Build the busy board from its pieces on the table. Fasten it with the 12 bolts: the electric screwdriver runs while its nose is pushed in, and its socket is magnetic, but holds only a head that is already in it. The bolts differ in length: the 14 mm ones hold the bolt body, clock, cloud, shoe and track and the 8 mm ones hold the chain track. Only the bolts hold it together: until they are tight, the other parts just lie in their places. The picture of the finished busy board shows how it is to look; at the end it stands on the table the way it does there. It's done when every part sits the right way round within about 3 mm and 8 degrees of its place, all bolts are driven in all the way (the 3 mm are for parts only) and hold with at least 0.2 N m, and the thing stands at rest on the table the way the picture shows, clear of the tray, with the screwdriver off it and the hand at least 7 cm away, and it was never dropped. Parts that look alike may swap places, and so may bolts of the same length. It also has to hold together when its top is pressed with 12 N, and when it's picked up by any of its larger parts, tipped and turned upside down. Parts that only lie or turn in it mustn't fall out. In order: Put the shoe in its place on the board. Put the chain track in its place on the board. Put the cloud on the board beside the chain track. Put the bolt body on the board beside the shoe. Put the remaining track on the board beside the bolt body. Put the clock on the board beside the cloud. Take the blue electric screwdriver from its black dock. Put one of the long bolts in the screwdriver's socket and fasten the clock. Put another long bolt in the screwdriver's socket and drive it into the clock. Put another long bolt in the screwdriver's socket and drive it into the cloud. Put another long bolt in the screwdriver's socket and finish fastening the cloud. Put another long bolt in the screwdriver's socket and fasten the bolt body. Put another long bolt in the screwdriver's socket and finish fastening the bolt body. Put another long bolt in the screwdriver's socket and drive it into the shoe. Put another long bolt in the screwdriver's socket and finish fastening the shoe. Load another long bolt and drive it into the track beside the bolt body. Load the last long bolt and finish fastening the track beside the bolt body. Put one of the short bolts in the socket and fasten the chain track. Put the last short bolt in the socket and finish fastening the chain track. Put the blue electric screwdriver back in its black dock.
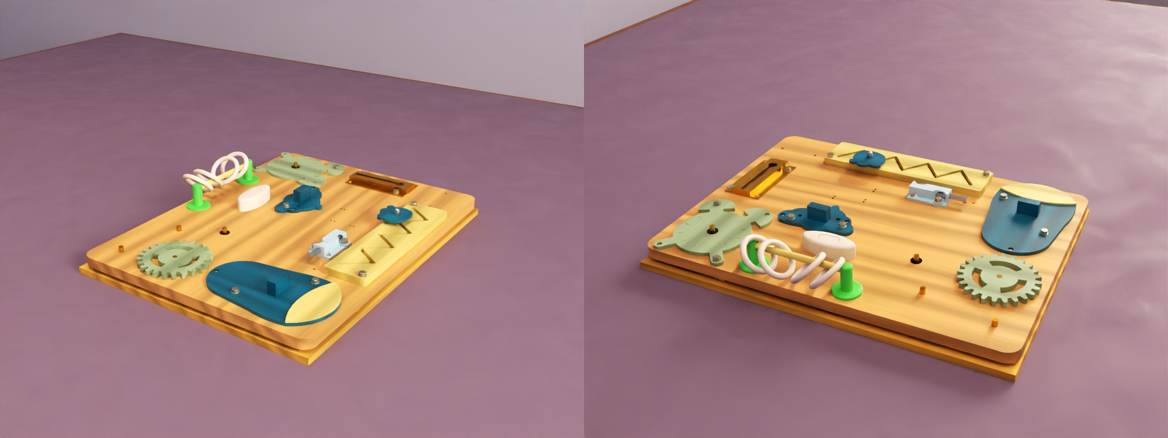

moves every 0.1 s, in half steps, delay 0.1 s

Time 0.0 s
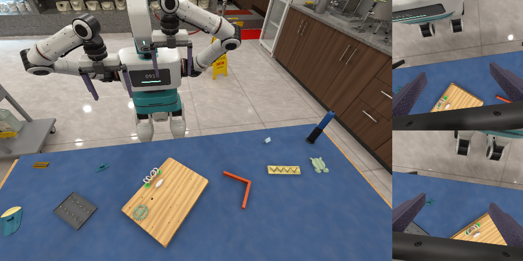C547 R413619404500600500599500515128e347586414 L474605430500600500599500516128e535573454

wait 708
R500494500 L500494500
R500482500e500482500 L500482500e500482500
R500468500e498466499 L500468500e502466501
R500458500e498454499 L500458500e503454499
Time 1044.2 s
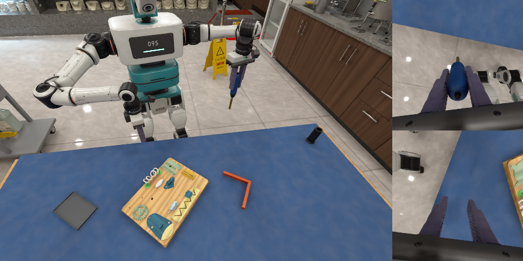C547 R442671392499600500545501411040e372608383 L553627446499600500416499446032e572583519

R512498503 L505498515500496500500 B522502578
R511498502498498499500 L504498512 B522502579
L502498508500498500500 B521502578
L499498502 B520501577
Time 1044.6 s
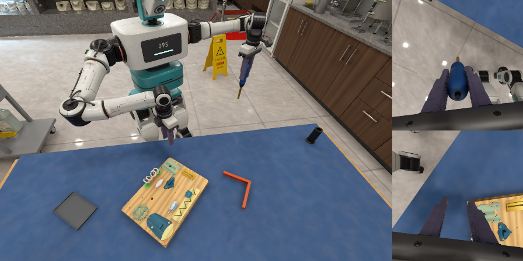C547 R475671389499600500567500426040e408608364 L568627471499600500433500426032e567583546

R496500500 L498498496 B520501573
R492500497500502500500 L499498490500502500500 B519501569
R490500493500504500500 L500498486502504501500 B518501563
R487500494500504500500 L502498482500504500500 B515501556
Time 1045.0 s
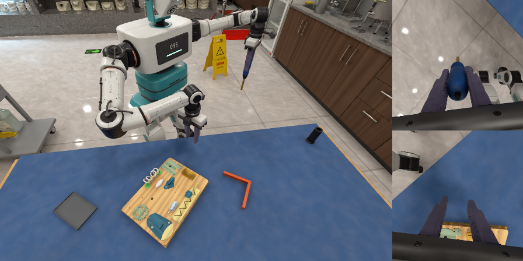C547 R501671393499600500581500442040e440608353 L575627492499600500450500413032e559583564

R484500492501504498500 L502498478500506500500 B513501548
R480500487501506498500 L503498473500506500500 B511501540
R478500486500508500500 L503498469500506500500 B509500531
R476500485500508500500 L504498464500508500500 B506500521
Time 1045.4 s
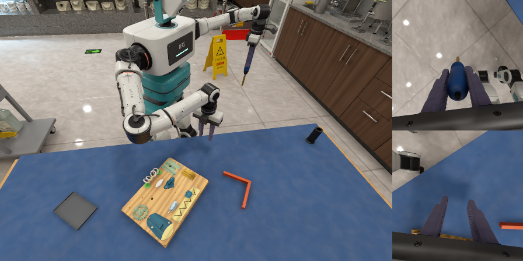C547 R515671396500600500587500450040e456608349 L578627502499600500459500409032e556582570

R474500481500508500500 L505496463500508500500 B503500511
R473500480500508500500 L503496462499508497500 B501500501
R471500482500510500500 L504498460499510497500 B502500491
R471500482500510500500 L504498460500510500500 B505500480
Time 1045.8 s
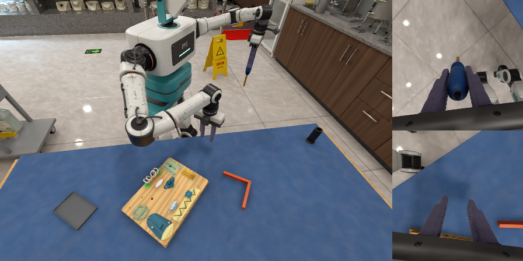C547 R512671393500600500585500447040e451607346 L580627496500600500456500410032e560582563

R473500480500510500500 L505498458500510500500 B509500470
R473500483502508501500 L503498459500508500500 B512499461
R472500484502508501500 L499498461500508500500 B514499453
R473502487500508500500 L498498463500508500500 B515499445
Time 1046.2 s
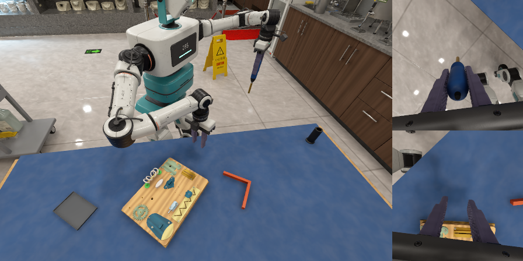C547 R500671382500600500574500433040e432606344 L584627472499600500441499419032e576581539

R475502491500508500500 L497498467500508500500 B517499437
R478500493500506500500 L495498471500508500500 B519499431
R480500494500506500500 L496498473498506499500 B521499427
R482500498 L494498480498504499500 B522499424
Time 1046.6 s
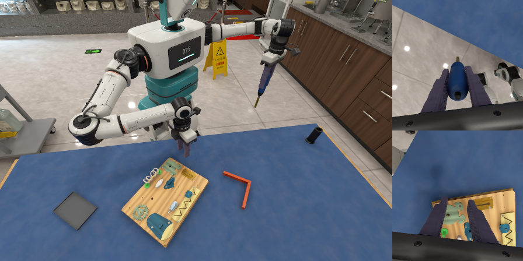C547 R481671369500600500555500417040e405604348 L585627435499600501422499437032e592580502

R486500500500504500500 L495498485 B522498422
R488500500 L495498490500502500500 B522498422
L494496494 B521498422
L498496499 B521499424
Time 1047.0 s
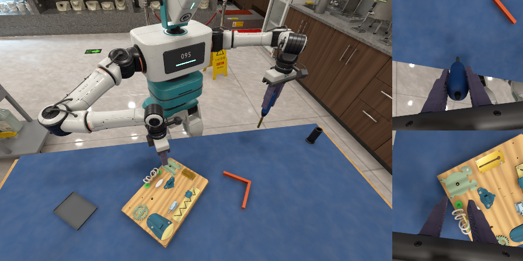C547 R459671360500600500531500405040e381604359 L577627396499600501409499459032e601580459

R503500499 L502498504 B520499427
R507500497 L505498508 B519499432
R511500498502496501500 L507498512500498500500 B518499438
R514500497502494501500 L512496515500494500500 B516499445
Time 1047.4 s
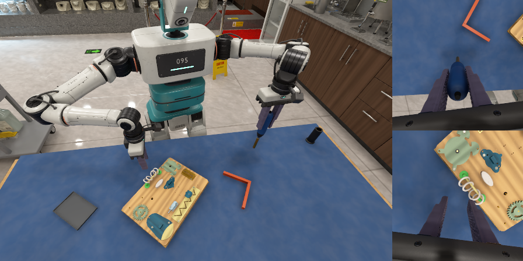C547 R441671356500600500510500401040e366604371 L564627367499600501402499480032e601580425

R518500495499494502500 L517498518500494500500 B513499453
R522498492499494502500 L520498520500494500500 B510499461
R524498492500494500500 L524498522500492500500 B508500470
R528500490500492500500 L527498525500492500500 B506500481
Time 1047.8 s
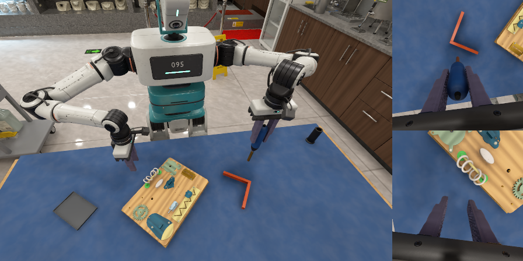C547 R433671354499600501501501400040e361606375 L556627353499600501401500489032e601581409

R529500488498492499500 L530498527500492500500 B503500491
R528500490498492499500 L530498527500492500500
R524498492500492500500 L523496524500492500500
R516498494 L515498514
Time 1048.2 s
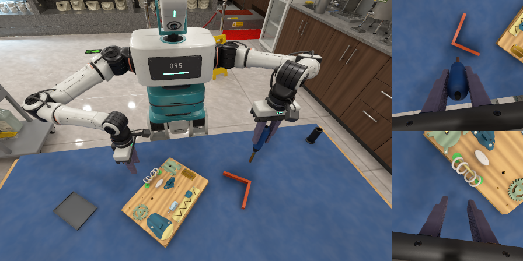C547 R437671351500600500505500400040e365607372 L560627355499600501401500485032e604582413

R507500497500498500500 L508498505500498500500
R503502499
hold
L499498502
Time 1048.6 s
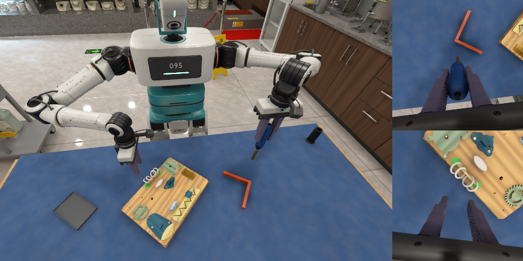C547 R439671350500600500507500400040e366607371 L562627357499600501401499483032e605582415

hold
hold
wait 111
R500492500 L500490500
R499482502 L502480501
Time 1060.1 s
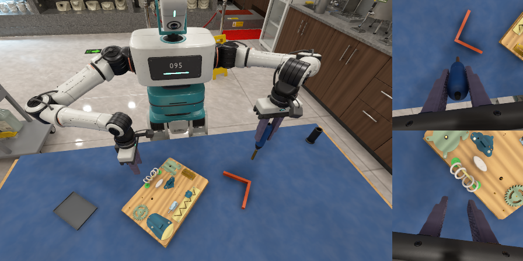C547 R439671351500600500507501400040e366607371 L562627357499600501401499483032e605582415

R489470498 L508468505e500484507
R474464495 L522464514e506476520
R446468491 L551474528
R420476487 L576494542
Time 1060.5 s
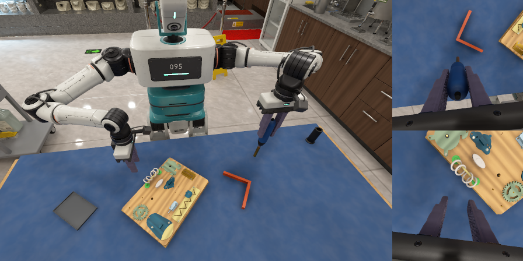C547 R435664350500600500507500400040e361603374 L565620359499600501401499484032e606579419

R407482485 L588506547
R404482486 L589504546
R404484486 L589504546
R405484484 L588504547
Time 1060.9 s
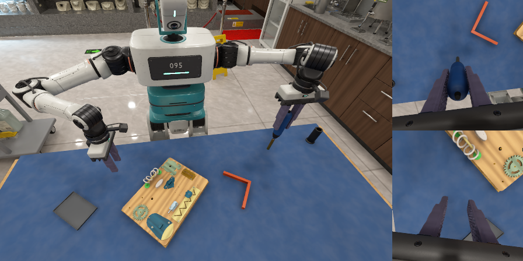C547 R414660347500600500507500400040e349598389 L585621369499600500401499484032e611583436

R405484484 L587506549
R404482486499500502500 L588506547
R406482487 L587506546501498498500
R412484489 L587506546
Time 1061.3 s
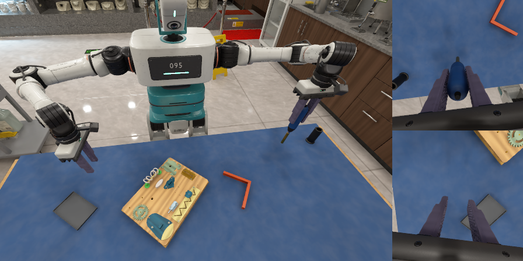C547 R393656343500600500507500400040e343593401 L604623379499600500401499483032e612587450

R430488491 L588506545
R449492494 L589506546
R473496494 L591504547
L588504547
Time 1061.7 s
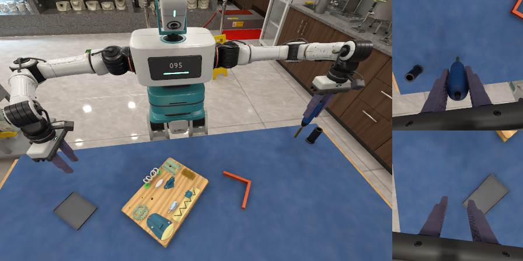C547 R379654341500600500507500400040e341591406 L624625390499600501402499483032e611588459

R500500500 L587504546
L587504546
L587506546
L589506546
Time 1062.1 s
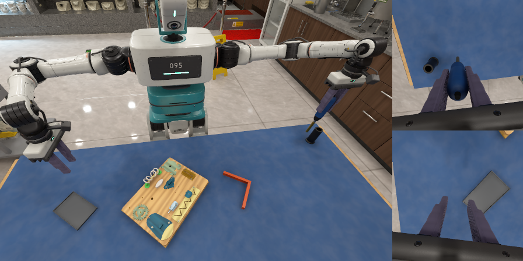C547 R379654341499600500507500400040e341591406 L643626400499600501402499483032e611588462

L588506545499498497500
L584506543
L565510532
L539514518
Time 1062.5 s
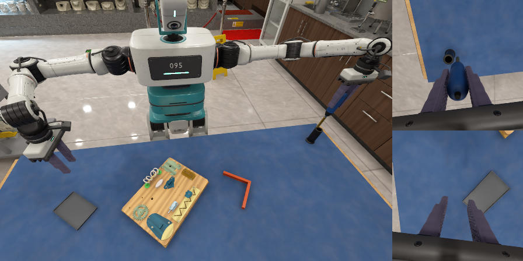C547 R379654341499600500507500400040e341591406 L662628410499600500402499482032e611588460

L517508506
hold
hold
hold
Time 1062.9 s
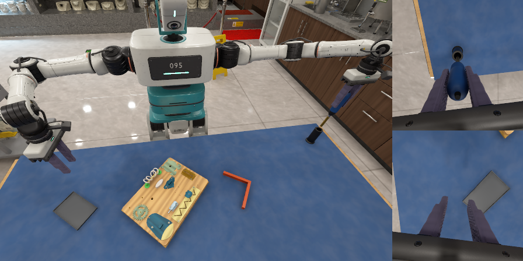C547 R379654341499600500507500400040e341591406 L666630412500600500402500482032e611588459

hold
hold
hold
hold
hold
hold
hold
L500498500
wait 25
L500502500
L500518500
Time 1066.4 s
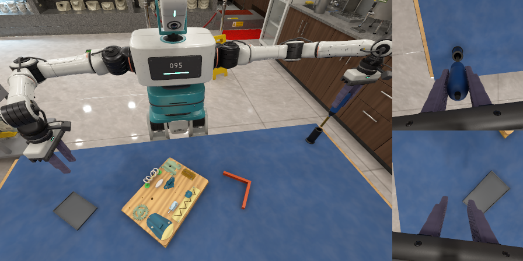C547 R379654341499600500507500400040e341591406 L666630412500600500402500482032e611588459

L500538500
L500558500
L498570499
L500574500
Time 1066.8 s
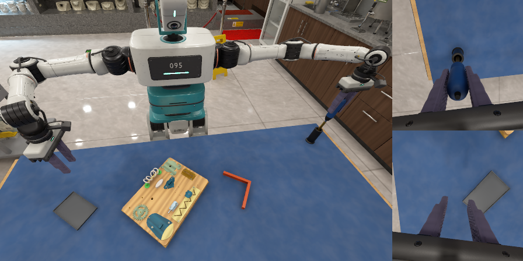C547 R379654341499600500507500400040e341591406 L666643412500600500402500482032e611588463

L500570500
L499556502
L499540502
L500526500
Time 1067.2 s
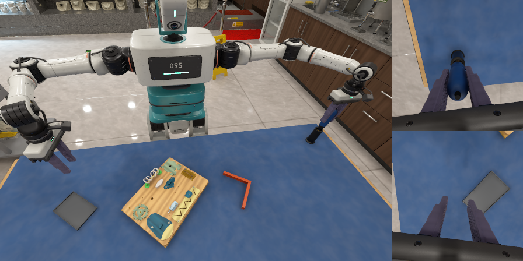C547 R379654341499600500507500400040e341591406 L666656412500600500402500482032e610589464

L501516498
hold
hold
L500498500
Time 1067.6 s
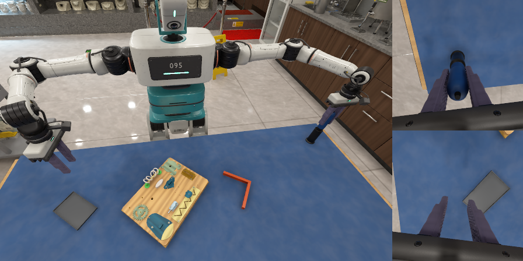C547 R379654341499600500507500400040e341591406 L666658412500600500402500482032e610589464

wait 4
L500500500500500500518
hold
hold
hold
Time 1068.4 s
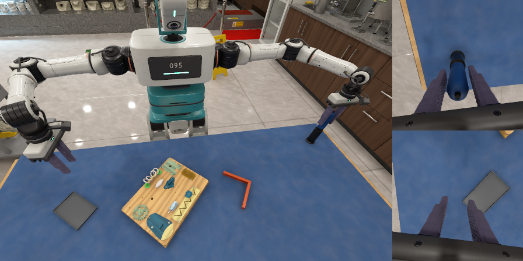C547 R379654341499600500507500400040e341591406 L666658412500600500402500482050e610589464

L500498500
L500488500
L500472500
L500452500
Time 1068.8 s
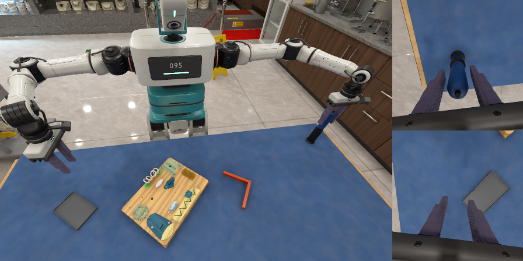C547 R379654341499600500507500400040e341591406 L666655411500600500402500482050e610589464

L500434500
L500426500
L499426502
L499438502
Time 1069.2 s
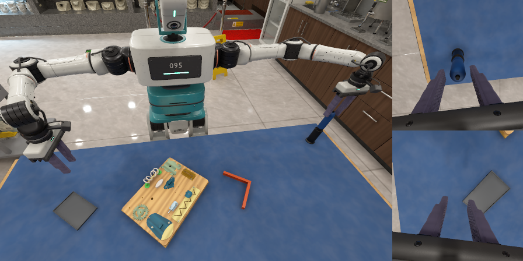C547 R379654341499600500507500400040e341591406 L666640412500600500402500482050e611588462

L500456500
L500476500
hold
L500500500
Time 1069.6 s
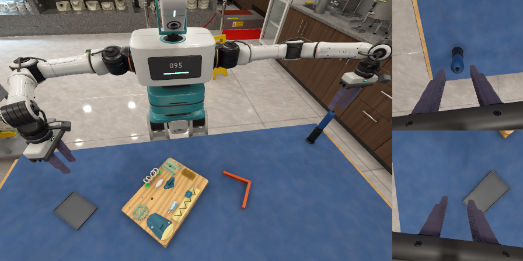C547 R379654341499600500507500400040e341591406 L666634412500600500402500482050e611588461

hold
hold
hold
hold
hold
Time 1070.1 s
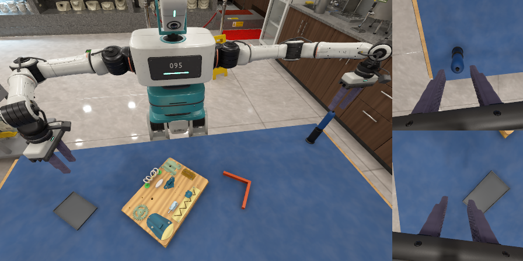C547 R379654341499600500507500400040e341591406 L666634412500600500402500482050e611588460

hold
hold
hold
hold
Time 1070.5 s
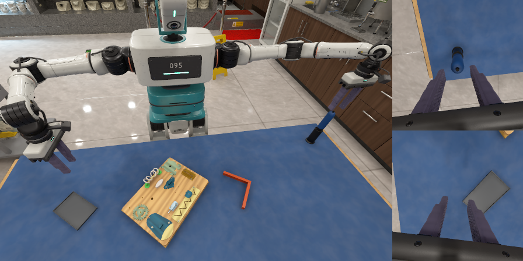C547 R379654341499600500507500400040e341591406 L666634412500600500402500482050e611588460

done
